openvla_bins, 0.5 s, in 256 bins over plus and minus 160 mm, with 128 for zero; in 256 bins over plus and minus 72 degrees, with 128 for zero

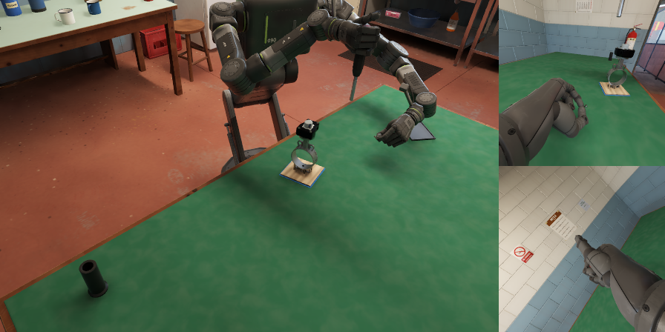R 374 -356 990, 95 16 -25, -30 53 -79, 0, tips 66 95 80, 22 38 67, 5 35 63, -11 34 63, -29 46 73. L 443 -92 1299, -75 51 43, 26 -36 89, 0, tips 18 -40 105, 19 -54 107, 6 -44 68, -10 -41 60, -22 -40 55. Base. Camera 835, 0 -77 -64

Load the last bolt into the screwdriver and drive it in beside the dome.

128 128 128 128 128 128 0 128 128 128 128 128 128 128 128 128 128 128 128 128 128 128 88 127 95 136 100 144 0 128 128 128 128 128 128 128 128 128 128 128 128 128 128 128 128 128 128
